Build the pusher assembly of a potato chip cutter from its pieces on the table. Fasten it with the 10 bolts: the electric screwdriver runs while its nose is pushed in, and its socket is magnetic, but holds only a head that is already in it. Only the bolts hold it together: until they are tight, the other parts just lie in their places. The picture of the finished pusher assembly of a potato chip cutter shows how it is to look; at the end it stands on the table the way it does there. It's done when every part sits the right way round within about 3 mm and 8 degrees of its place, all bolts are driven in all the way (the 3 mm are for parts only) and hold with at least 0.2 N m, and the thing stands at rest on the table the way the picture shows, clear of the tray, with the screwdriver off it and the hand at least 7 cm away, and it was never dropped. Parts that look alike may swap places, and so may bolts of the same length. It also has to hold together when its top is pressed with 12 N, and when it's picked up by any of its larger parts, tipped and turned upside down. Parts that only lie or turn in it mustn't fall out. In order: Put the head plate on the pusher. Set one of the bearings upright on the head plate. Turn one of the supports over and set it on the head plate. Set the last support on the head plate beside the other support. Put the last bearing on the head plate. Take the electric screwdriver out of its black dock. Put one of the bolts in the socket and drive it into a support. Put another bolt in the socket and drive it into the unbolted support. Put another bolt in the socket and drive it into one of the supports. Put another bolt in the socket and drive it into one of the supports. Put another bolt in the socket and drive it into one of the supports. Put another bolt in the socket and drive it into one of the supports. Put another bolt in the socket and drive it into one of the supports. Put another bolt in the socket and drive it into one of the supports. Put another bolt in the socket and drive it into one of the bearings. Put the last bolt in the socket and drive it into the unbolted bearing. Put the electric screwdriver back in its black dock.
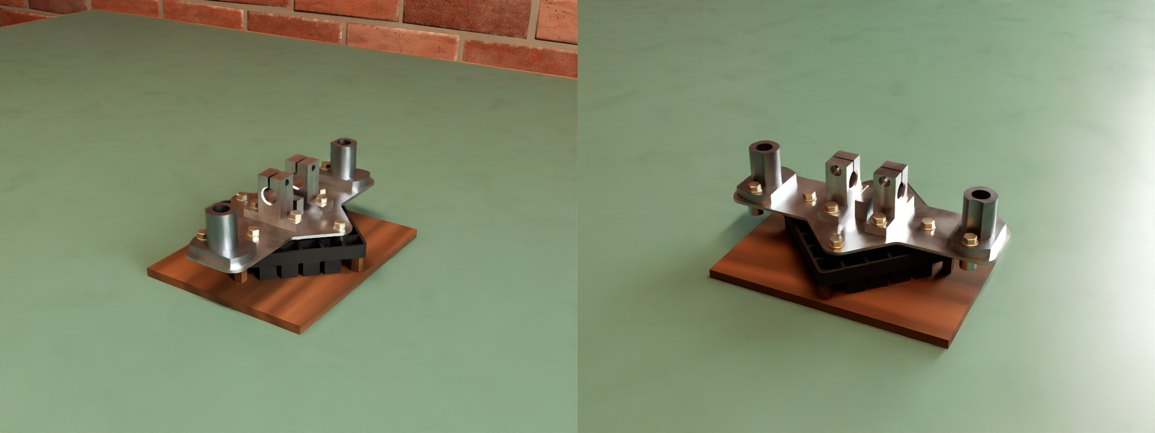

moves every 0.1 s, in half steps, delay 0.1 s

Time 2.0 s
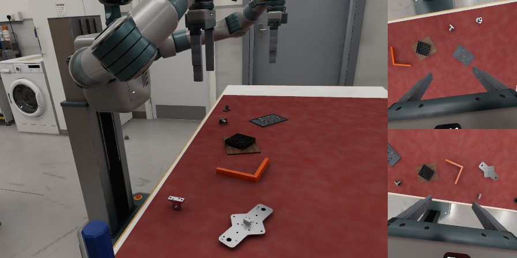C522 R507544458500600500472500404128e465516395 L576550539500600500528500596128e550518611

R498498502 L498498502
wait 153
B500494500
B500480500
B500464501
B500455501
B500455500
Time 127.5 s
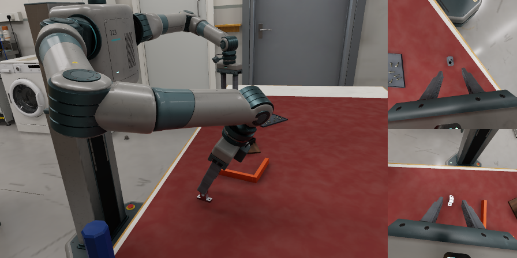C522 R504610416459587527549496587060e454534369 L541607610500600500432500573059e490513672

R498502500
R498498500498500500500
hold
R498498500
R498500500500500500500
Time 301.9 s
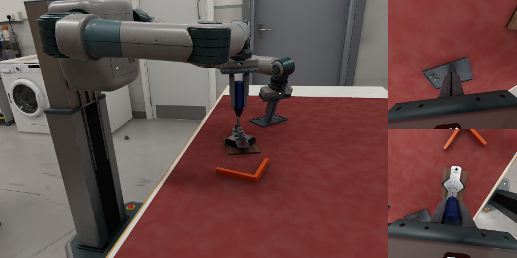C522 R539587510499600500400499497035e508519430 L578619555489594531405499470003e534554603

L473456461464512507500
L465454449452516509500
L460456441444520510500
L456464437440522510500
L456470435438522508500
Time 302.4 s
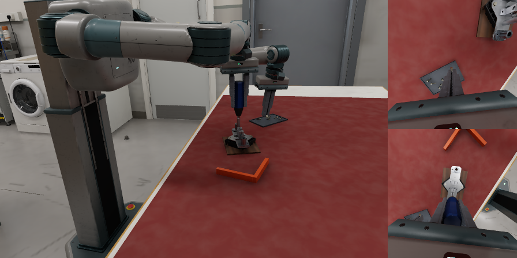C522 R539587510500600500400500497035e508519430 L571610546486599501402486484003e530555614

L456480435438520506500
L456486435436520504500
L454492437436520502500e451544545
L454494437436520498500
L456498437436518496500
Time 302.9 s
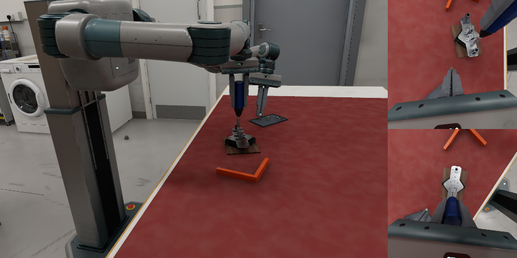C522 R539587510500600500400500497035e508519430 L561606531480588458402482508003e520564624

L458504437436516494500
L460510443438512494500
L461514447442510492500
L467520455454508493500
L475526461468506495500
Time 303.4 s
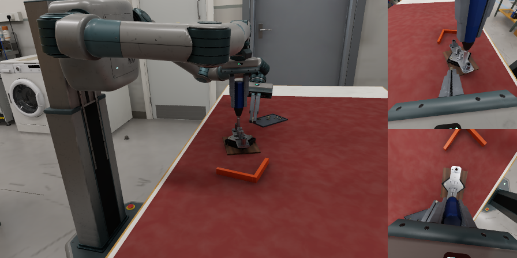C522 R539586510500600500400500497035e508519430 L552608519477561424403495525003e506579628

L485532470484502496500
L489536476
L494532484498500498500
L494528490
L494522494500500500500
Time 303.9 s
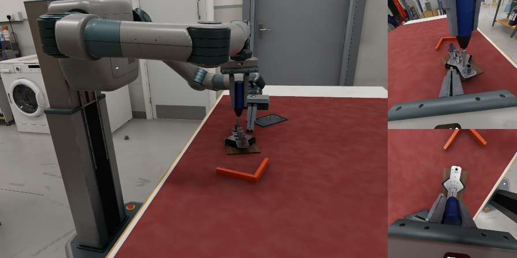C522 R539587510499600500400500497035e508519430 L550615513477553418404500528003e502585624

L496518496
L498514498
L500510498
L500508498
hold
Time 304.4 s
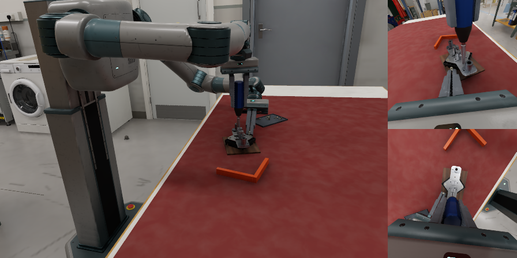C522 R539586510500600500400500497035e508519430 L549618512476552418404500528003e501586623

hold
hold
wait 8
R498500498
R498494500
R498490498
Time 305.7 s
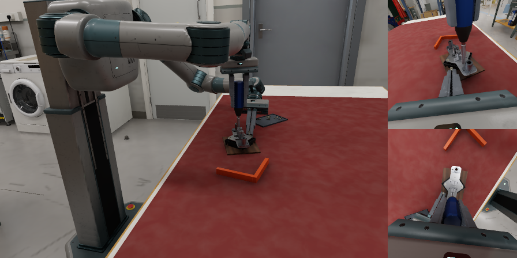C522 R539586510500600500400500497035e508519430 L549618512476552418404500528003e501586623

R500488498
R500486498
R498480500
hold
hold
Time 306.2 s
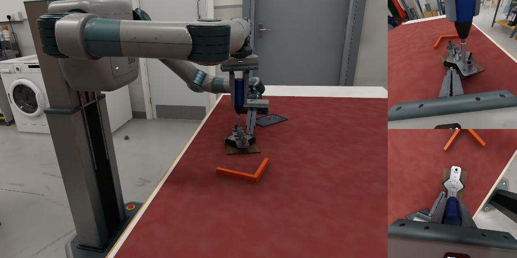C522 R539583510500600500400500497035e508518431 L549618512476552418404500528003e501586623

hold
R500496498
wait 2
R498496498
R498494498
R498488498 L500502498
R498474498 L500492500
R498460498 L500478502
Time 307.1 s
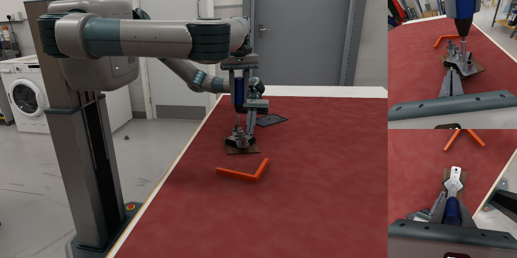C522 R539582510499600500400499497035e508517430 L549618512476552418404500528003e501586623

R498446498 L500462508
R498438500500498500500 L502448516
R502440506500490500500 L509442530
R510448512500480500500 L517442544
R523460521500464500500 L526444563498500502500
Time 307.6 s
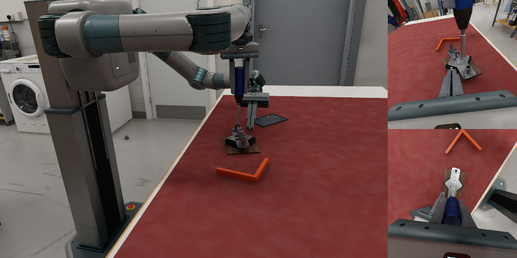C522 R539571510499600500400499494035e509509432 L551609516477553418404500527003e503581628

R531470529500452498500 L532446575496502502500
R537478535500442498500 L536454577
R541482539500436498500 L532464567496500500500
R543484539500434500500 L521476543
R543484539500434500500 L513486526
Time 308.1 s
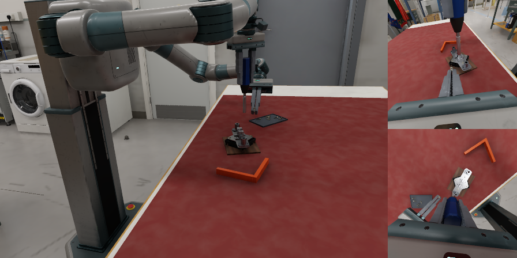C522 R548566518499600500411499454035e511506443 L558599532476551417404500527003e504574635

R541484541502434498500
R541486539502432498500
R541486539502432498500
R541486537500436498500
R535486535500444498500
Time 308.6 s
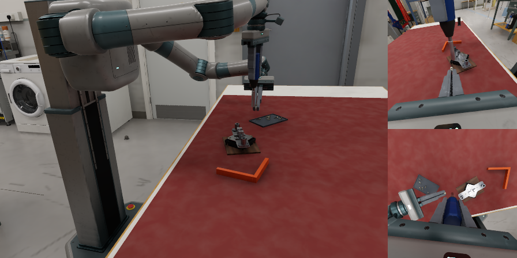C522 R558564527499600500446500416035e513504457 L560598534476551417404500527003e504574636

R529488527500454498500
R518490518500468498500
R508492508500482498500
hold
R498494500
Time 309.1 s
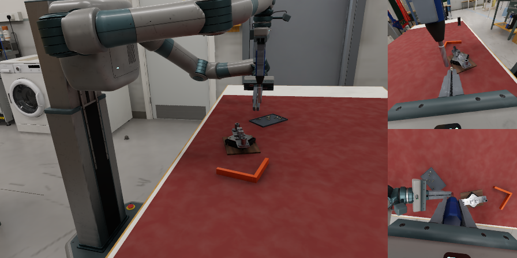C522 R563562532499600500472500404035e513503464 L560598534476551417404500527003e504574636

hold
hold
hold
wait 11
R494496498
R492498500
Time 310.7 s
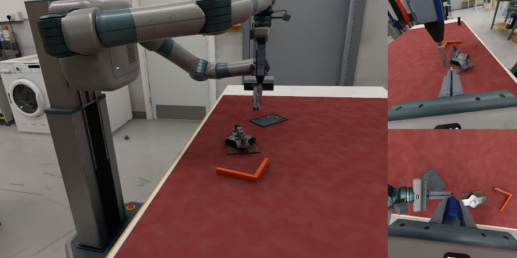C522 R564562532500600500472500404035e513503464 L560598534476551417404500527003e504574636

R488500500
R486502500
R484502500
R486500500
R488500500
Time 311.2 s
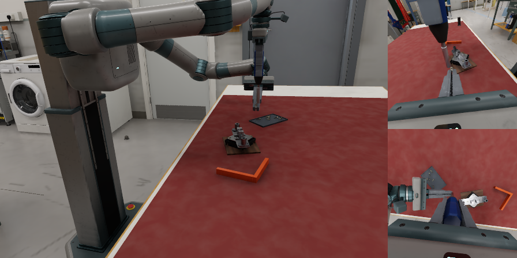C522 R561563533500600500472500404035e513504463 L560598534476551417404500527003e504574636

L498496500
R494498498
R496498498
hold
R496498500
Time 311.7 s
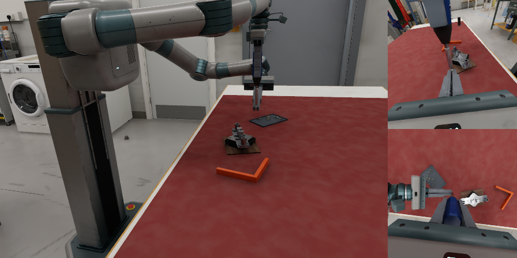C522 R560564533500600500472500404035e513504462 L560598534476551417404500527003e504574636

R496498500
R496500500
R498500498
R496496498
R496494498
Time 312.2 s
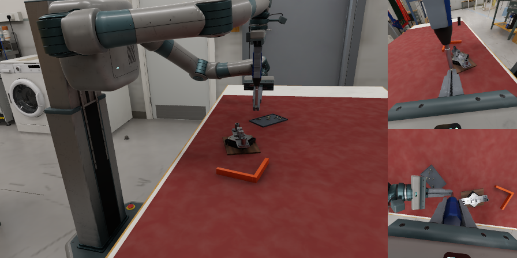C522 R560565533500600500472500404035e513505463 L560599534477551417404500527003e504574636

hold
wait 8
R498496498
R496496496
R496498494
hold
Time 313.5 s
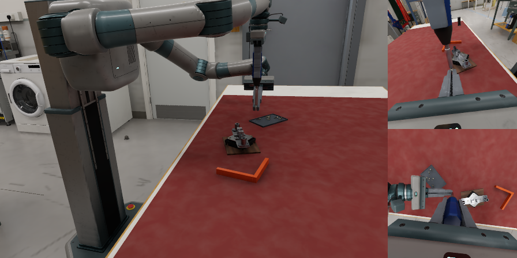C522 R560564533500600500472500404035e513504462 L560598534476551417404500527003e504574636

hold
R496496502
R498496506
R498496508
R500498506
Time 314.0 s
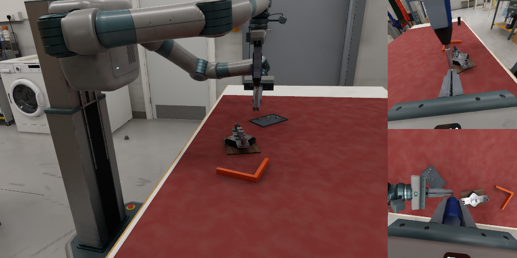C522 R560564534500600500472499404035e513504463 L560598534477551417404500527003e504574636

hold
R498496498
R496496494
R494496490
R496496494
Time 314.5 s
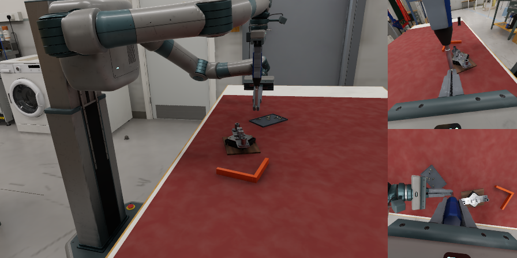C522 R560564533500600500472500404035e513505463 L560598534477551417404500527003e504574636

R496498496500494500500
R498498500500476500500
R496500500500456500500
R496500500500438500500
R496500498500428498500
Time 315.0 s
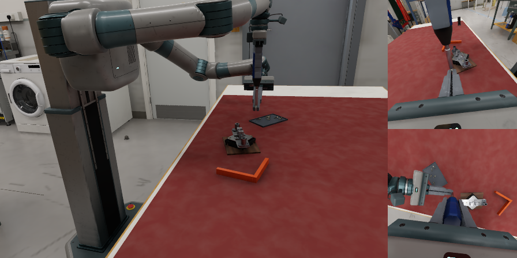C522 R560565533499600501495501400035e513505462 L560599534477551417404500527003e504574636

R496500498500430500500
R496500498500446500500
R498500498500492500500
R498500498498540500500
R498498498498576500500
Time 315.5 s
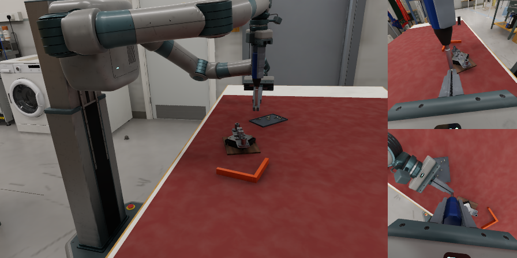C522 R560565533499600501518501402035e513505463 L560599534477551417404500527003e504574636

R496498496498594500500
R496498496500602498500
R496498496500606500500
R496498498500608498500
R496496498500594500500
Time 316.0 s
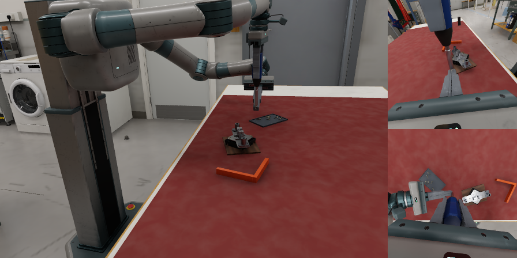C522 R560565533499600500443500418034e513504462 L560598534477551417404500527001e504574636

R496496498500538500500
R496496498502476500500
R496496500502436498500
R496494500500428500500
R498494500500450500500
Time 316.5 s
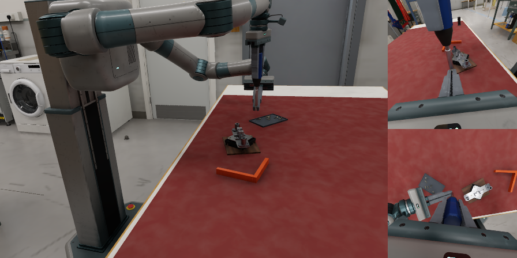C522 R560565533500600500452500413034e513504462 L560598534476551417404500527003e504574636

hold
hold
hold
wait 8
R496494498
hold
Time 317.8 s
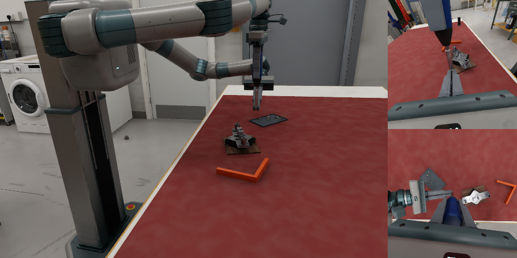C522 R560565533500600500461500408034e513504462 L560598534476551417404500527003e504574636

R496492498
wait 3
R496494498
hold
R498492500
R498492500
hold
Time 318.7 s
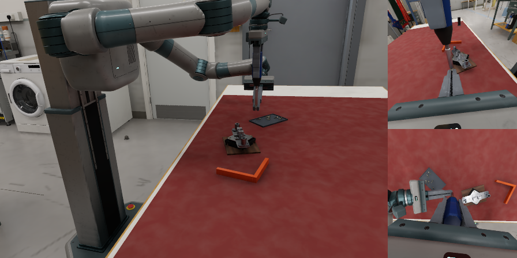C522 R560564533499600500461500408034e513504463 L560598534476551417404500527003e504574636

R496494498
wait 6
R498494498
R498492498500498500500
R502488496500494500500
R506486496500490500500
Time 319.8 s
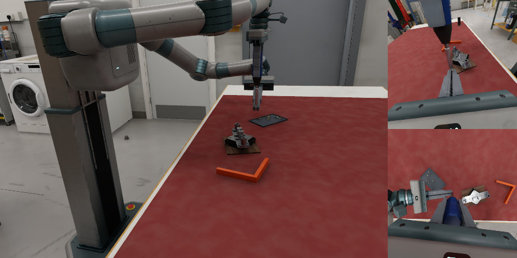C522 R561563533499600500462500408034e513503463 L560598534476551417404500527003e504574636

R510488494500484500500
R512492494500482498500
R508496496500486498500
R504496498500492498500
R500496498
